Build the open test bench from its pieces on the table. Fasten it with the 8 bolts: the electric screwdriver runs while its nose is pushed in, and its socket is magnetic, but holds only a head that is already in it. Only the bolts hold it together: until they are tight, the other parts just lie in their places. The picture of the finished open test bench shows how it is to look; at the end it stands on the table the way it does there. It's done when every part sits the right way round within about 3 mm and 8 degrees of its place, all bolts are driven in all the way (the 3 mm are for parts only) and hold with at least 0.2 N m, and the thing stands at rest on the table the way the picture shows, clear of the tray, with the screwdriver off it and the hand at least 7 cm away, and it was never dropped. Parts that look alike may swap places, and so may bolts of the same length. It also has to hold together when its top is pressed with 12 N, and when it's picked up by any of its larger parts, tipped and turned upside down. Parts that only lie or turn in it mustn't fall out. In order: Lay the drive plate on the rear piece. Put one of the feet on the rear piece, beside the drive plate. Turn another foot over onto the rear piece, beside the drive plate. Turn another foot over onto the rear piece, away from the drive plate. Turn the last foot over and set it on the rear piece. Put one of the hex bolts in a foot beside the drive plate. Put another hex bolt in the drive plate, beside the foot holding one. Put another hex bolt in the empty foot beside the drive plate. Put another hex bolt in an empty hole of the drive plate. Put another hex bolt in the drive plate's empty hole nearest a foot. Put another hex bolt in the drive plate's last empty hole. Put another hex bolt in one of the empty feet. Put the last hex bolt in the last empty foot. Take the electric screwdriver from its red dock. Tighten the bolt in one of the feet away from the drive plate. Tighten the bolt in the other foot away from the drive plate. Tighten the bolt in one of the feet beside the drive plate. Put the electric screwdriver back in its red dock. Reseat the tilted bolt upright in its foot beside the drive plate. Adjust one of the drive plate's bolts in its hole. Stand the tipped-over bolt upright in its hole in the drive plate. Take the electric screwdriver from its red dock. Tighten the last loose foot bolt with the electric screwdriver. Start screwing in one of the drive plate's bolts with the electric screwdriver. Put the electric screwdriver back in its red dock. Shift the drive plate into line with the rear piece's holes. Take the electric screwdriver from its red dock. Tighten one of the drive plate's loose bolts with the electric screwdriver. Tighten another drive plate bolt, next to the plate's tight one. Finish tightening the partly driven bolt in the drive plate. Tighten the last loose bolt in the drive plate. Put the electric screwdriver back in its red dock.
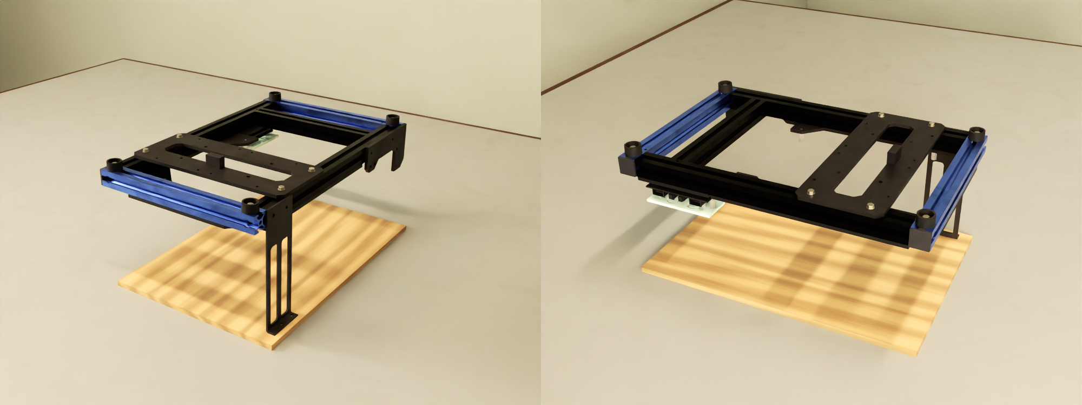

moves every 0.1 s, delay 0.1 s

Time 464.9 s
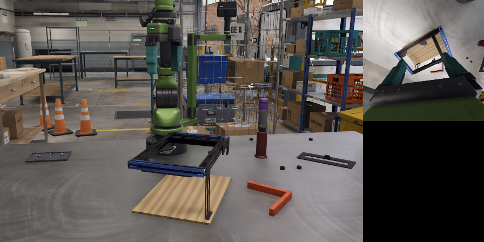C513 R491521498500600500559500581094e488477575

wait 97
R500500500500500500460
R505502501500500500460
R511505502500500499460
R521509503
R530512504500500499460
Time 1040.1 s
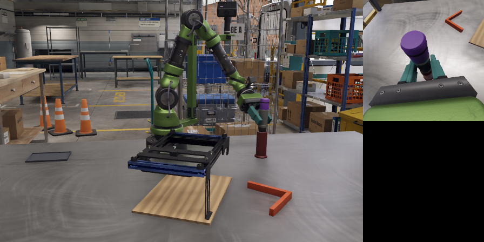C513 R580573565536557427411500455036e512480593

R500487500
R499480501
R499473501
R500467500
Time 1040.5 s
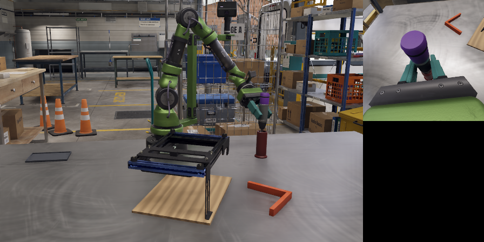C513 R580566565536558427411500455036e507478592

R501463500
R501462500
R500463500
R499465499
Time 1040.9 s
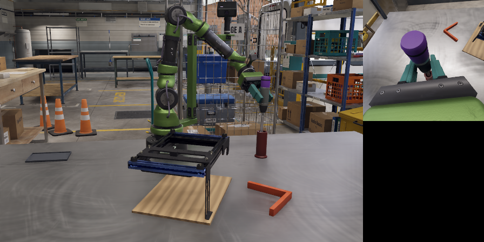C513 R580550565536558427411500455036e496476591

R499469499
R499474498
R498478493500503499500
R496483486500507499500
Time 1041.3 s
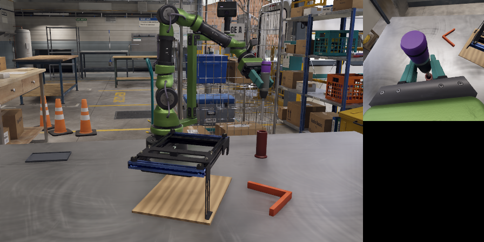C513 R579538564536558427410500456036e489476590

R491490475499511500500
R486496465499515500500
R482499462500517500500
R479498465500518500500
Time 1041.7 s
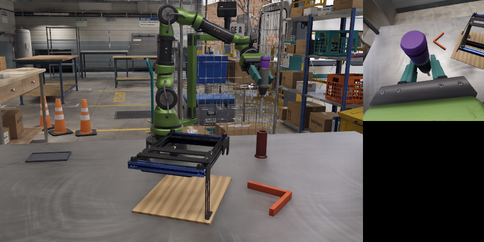C513 R575534552521557421404500474036e489476589

R477497467499518500500
R475497468499518500500
R473497468500518500500
R471497469500518500500
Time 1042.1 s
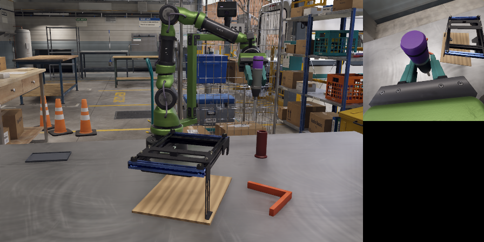C513 R564533537499557418400500501036e491476588

R470498472500518500500
R470499476500518501500
R470499478499518501500
R469499478499518500500
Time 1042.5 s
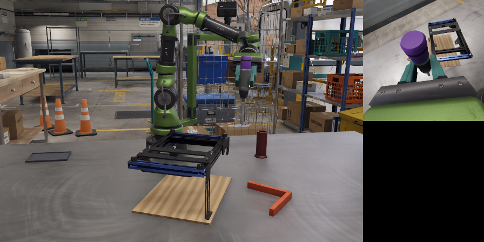C513 R551533524476558422404499529036e492476587

R467499479500518500500
R466499481500517500500
R472499485500514500500
R481500490500511500500
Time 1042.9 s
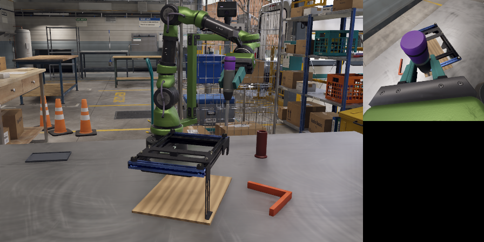C513 R536533515456558431415500553036e494476586

R488502494499507500500
R493504496499504500500
R497503498
hold
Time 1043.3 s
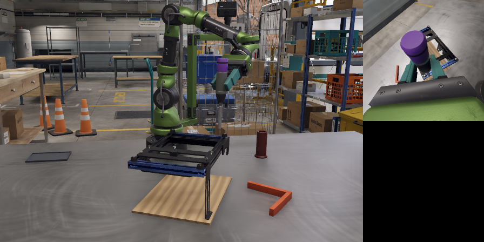C513 R531534512450557435421500561036e495476585

hold
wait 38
R501500498500500501500
R502501497501500501500
R504502495
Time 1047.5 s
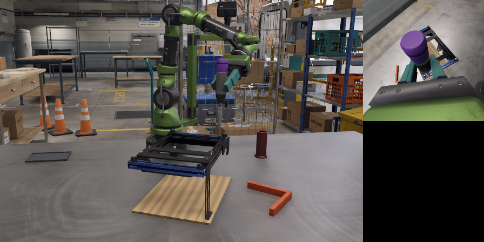C513 R532534512450557435421500561036e496476585

R505503493502500500500
R505503493
R505502493501500501500
R505502494501500501500
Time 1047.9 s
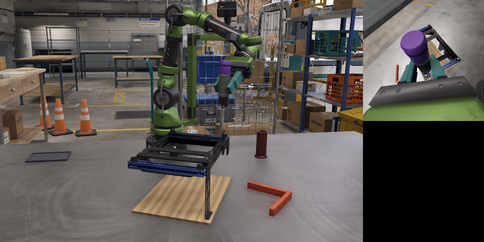C513 R534536509450559437421498561036e499477583

R504501495501500500500
R503501496
R503500497
hold
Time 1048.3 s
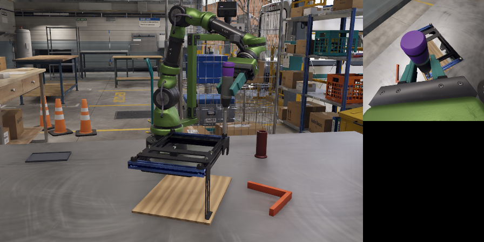C513 R535537507449559438421496561036e502477582

hold
hold
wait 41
R500501500
R500502500
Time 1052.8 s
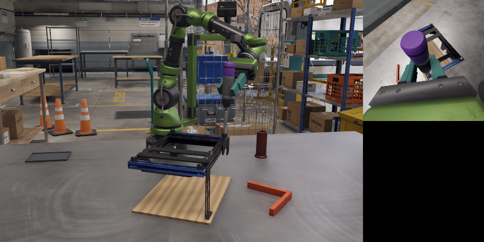C513 R536537507449559437421496561036e503477582

R500502500
R499502500
R499502501
R500502502
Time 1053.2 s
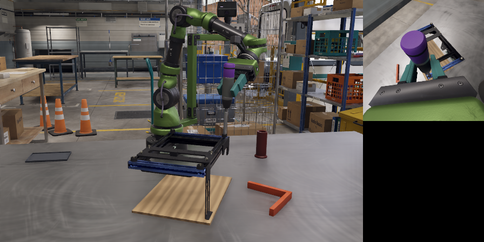C513 R536537507449559438421496561036e503477582

hold
R500500501
R499501501
hold
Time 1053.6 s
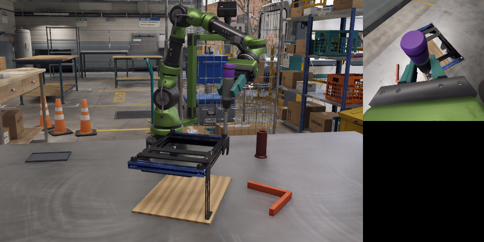C513 R536538507449559437421497561036e503477582

hold
hold
hold
hold
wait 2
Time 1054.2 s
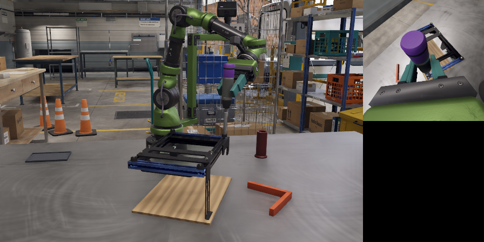C513 R536538507449559437421497561036e503477582

hold
hold
hold
hold
R499502502500500500500
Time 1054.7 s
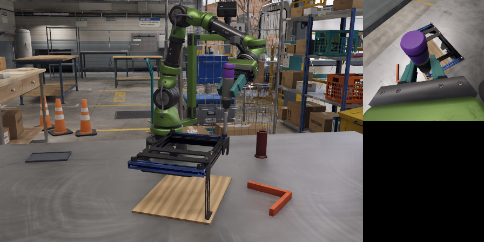C513 R536538507449559437421497561036e503477582

R498503504498500499500
R497503505497500499500
R497503504498501499500
R498503503499501499500
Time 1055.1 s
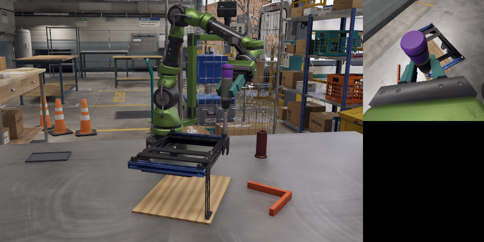C513 R535538509451557435421501561036e501477583

R499504501
hold
hold
hold
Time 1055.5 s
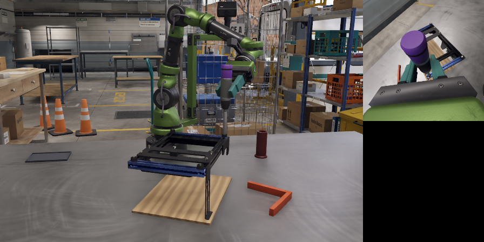C513 R535538509450557434421502561036e501477583

R499503501
hold
hold
hold
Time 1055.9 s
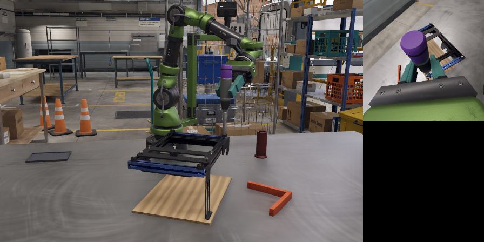C513 R535538509451557434421502561036e501477583

hold
hold
hold
hold
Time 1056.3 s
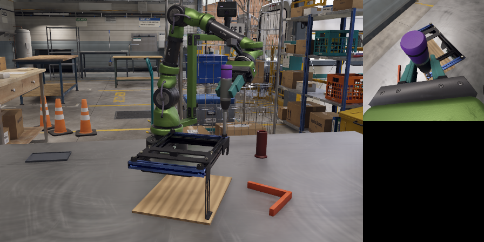C513 R535539509451557434421502561036e501477583

hold
hold
R499503500
R499504500
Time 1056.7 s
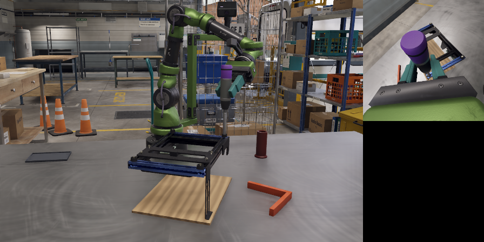C513 R535539509451557434421502561036e501477583

hold
hold
hold
hold
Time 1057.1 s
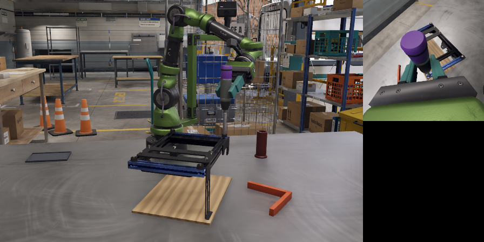C513 R535539509451557434421502561036e501477583

hold
hold
hold
hold
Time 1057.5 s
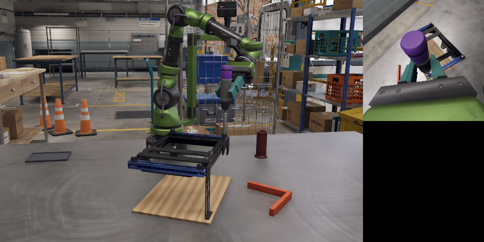C513 R535539509451557434421502561036e501477583

hold
hold
R500503501
hold
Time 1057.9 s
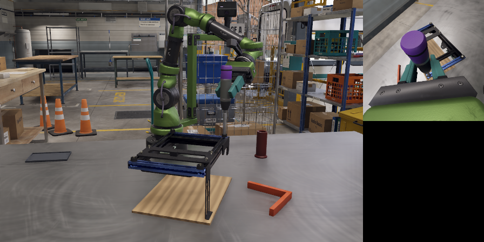C513 R535539509451557434421502561036e501477583

R499504500
hold
hold
hold
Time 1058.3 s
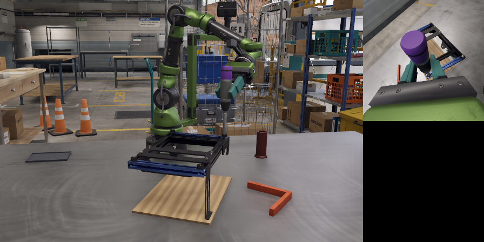C513 R535539509451557434421502561035e501477583

R499503501
hold
R499504500
hold
hold
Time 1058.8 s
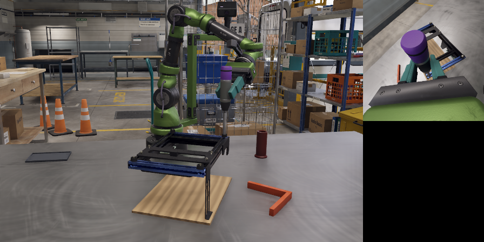C513 R535540509451557434421502561035e501477583

hold
hold
R499504500
hold
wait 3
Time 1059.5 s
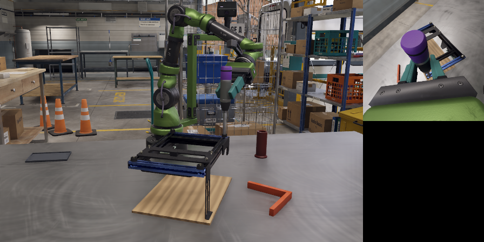C513 R535540509451557434421502561035e501477583

hold
hold
hold
hold
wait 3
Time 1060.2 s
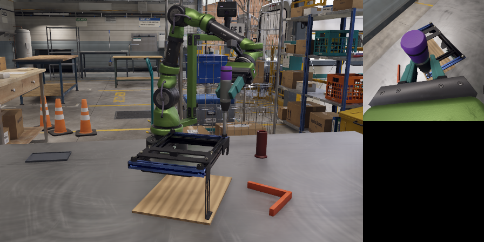C513 R535540509451557434421502561035e501477583

hold
hold
hold
hold
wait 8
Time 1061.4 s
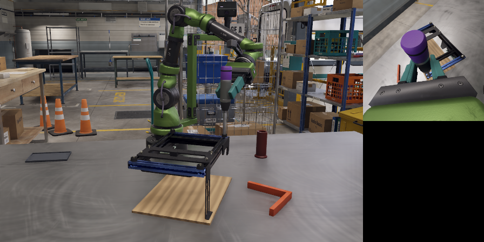C513 R535540509451557434421502561035e501477583

hold
hold
hold
hold
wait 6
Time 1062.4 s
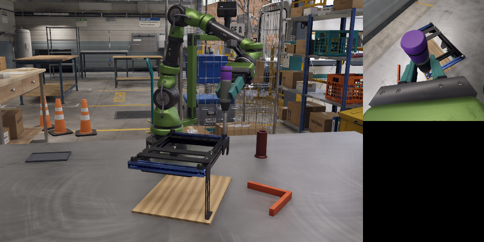C513 R535540509451557434421502561035e501477583

hold
hold
hold
hold
hold
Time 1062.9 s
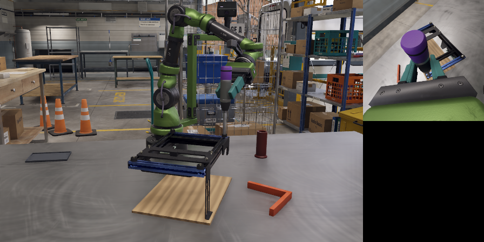C513 R535540509451557434421502561035e501477583

hold
hold
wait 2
R499502500
R500500500
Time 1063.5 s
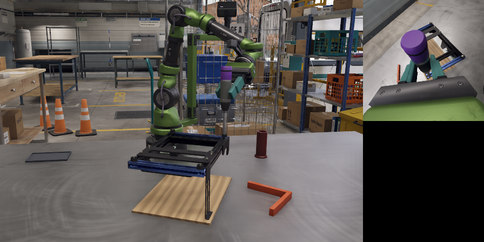C513 R535540509451557434421502561035e501477583

R500498500
R499497500
R499496499
R500495499
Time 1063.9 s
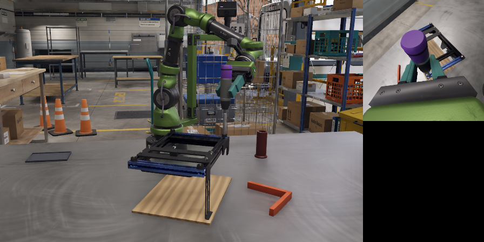C513 R535539509451557434421502561035e501477583

R500493499
R500492500
R500491501
R500490501
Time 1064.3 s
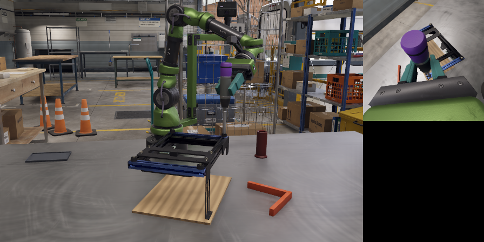C513 R534536509450558435421501561035e500477583

R496489502500501500500
R489489504500504500500
R478492508500509500500
R467497511501514500500
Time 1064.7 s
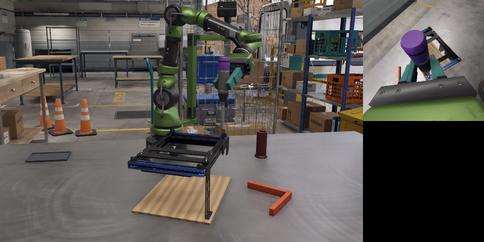C513 R532532510449558436423501563035e497476584

R462501513501516500500
R461501516500516500500
R461499519500516500500
R461499519500516500500
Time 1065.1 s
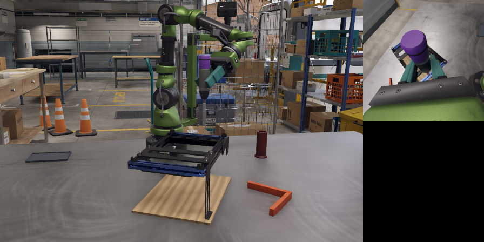C513 R516532516436558450439501579035e491476586

R462499518499516501500
R464500518499516501500
R470501515499514501500
R478502511500511501500
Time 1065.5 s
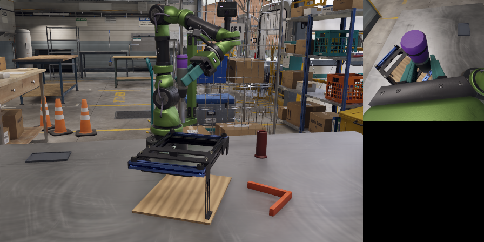C513 R499532524426558466460502591035e483476589

R485503507500507501500
R491505504
R496505502500501500500
R499502501500501500500
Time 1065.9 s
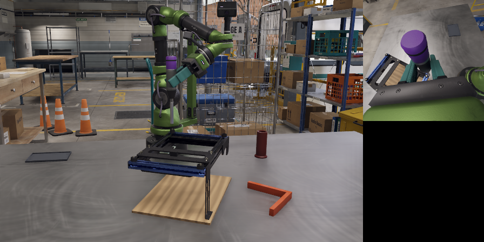C513 R492533527422557474470502595035e480476590

hold
hold
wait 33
R500500499
R501501497
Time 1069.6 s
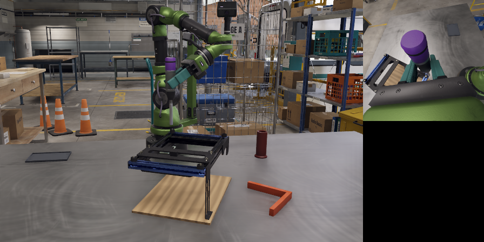C513 R491534527422557475471502596035e480476590

R502502495
R502503494
R501503495
R501502495
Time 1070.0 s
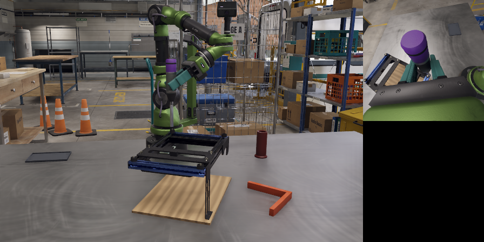C513 R492535525422557475471502596035e482476589

R502502496
R502501497
hold
R500500500
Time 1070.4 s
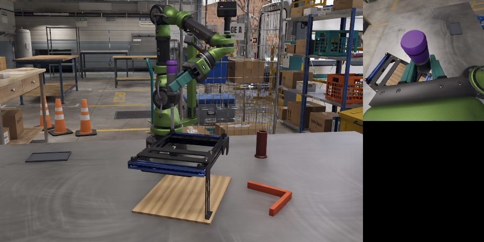C513 R493536523422557475471502596035e484476588

hold
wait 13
R501501500
R501502500
R500503501
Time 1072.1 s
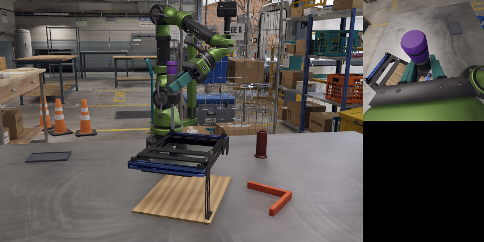C513 R493537524422557475471502596035e484476587

R500503501
hold
hold
R500502501
hold
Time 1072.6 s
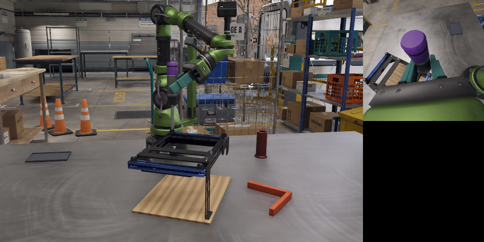C513 R493537524422557475471502596035e485476587

hold
hold
hold
hold
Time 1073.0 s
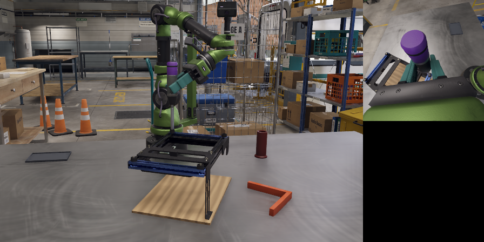C513 R493537524421556474470502596035e485476587

hold
hold
hold
hold
hold
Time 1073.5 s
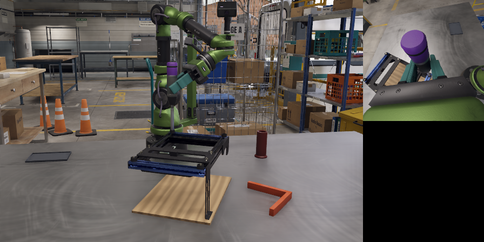C513 R493537524422557474471502596035e485476587

hold
hold
hold
R500502501
R500503501
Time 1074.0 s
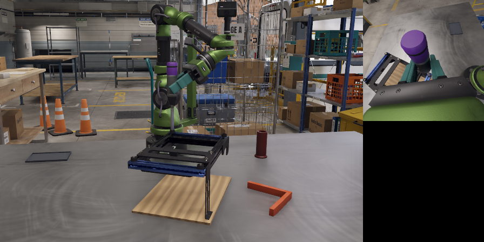C513 R493537524422557474471502596035e485476587

R500503501
R500503501
hold
R500503501
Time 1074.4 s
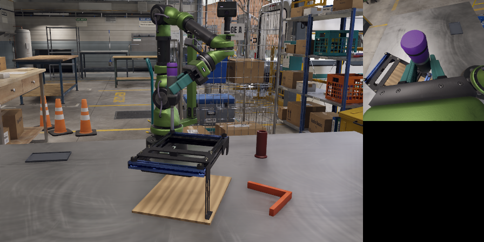C513 R493538524422557474471503596035e485476587

hold
hold
hold
R500503501
